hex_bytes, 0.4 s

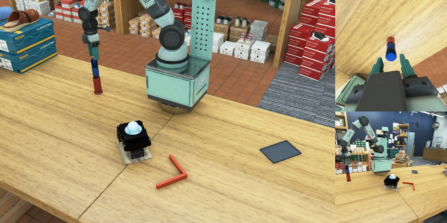R -382 751 1603, 0 100 0, -52 0 86, 48. Camera 973, 0 57 82, 100 0 0

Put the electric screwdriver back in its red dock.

7F77FD7F28008008007CA
